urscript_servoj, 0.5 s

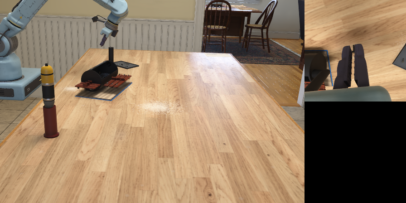R joints -2 36 14 87 -30 100 -12, 523 117 156, -45 4 -89, 7 100 1, 6. Torso joints 405. Base. Camera 844 -1648 488, -3 94 -34, 100 4 3
servoj([-0.0404, 0.6245, 0.2471, 1.5155, -0.5287, 1.7529, -0.2040])
rq_move(234)
set_torso([0.405])
set_base([0.000, 0.000, 0.0000])

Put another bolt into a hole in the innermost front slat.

servoj([0.1686, 0.4474, 0.2637, 1.7287, -0.5875, 1.4210, -0.5844])
rq_move(243)
